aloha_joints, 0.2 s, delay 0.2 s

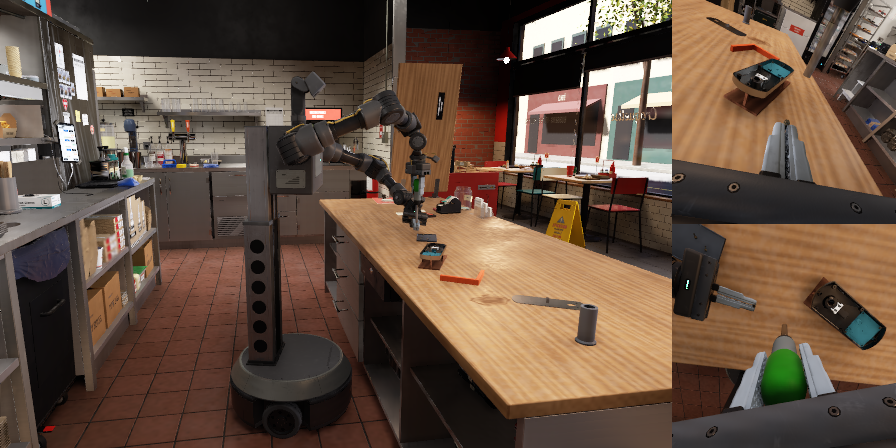R joints 115 -3 -115 79 -67 28 -42, 557 -4 1027, 2 2 -100, 57 -82 0, 35. L joints 71 34 -114 78 7 40 -108, 564 78 853, 0 -96 -29, -99 -5 15, 2. Torso joints 727. Base. Camera 375 -1977 1272, -8 98 -19, 100 8 0
[1.238, 0.599, -1.981, 1.354, 0.113, 0.696, -1.882, 0.02, 2.010, -0.061, -2.006, 1.377, -1.178, 0.496, -0.726, 0.32, 0.727, 0.000, 0.000, 0.000]

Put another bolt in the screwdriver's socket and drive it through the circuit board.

[1.201, 0.503, -1.962, 1.331, 0.180, 0.644, -1.997, 0.00, 2.003, -0.059, -2.005, 1.386, -1.174, 0.485, -0.720, 0.00, 0.727, 0.000, 0.000, 0.000]
